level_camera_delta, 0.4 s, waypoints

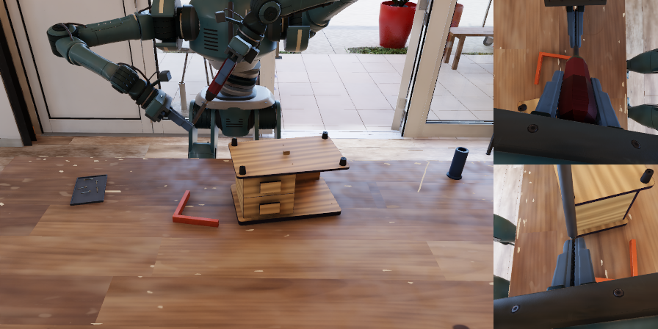R -168 520 1051, 76 65 -1, 8 -11 -99, 2. L -64 379 1052, -53 85 0, 21 13 97, 31. Base. Camera 753, 0 53 85, 100 0 0

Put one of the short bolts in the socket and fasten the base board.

R500499501507506499498 L499500499448586500469 B500500500
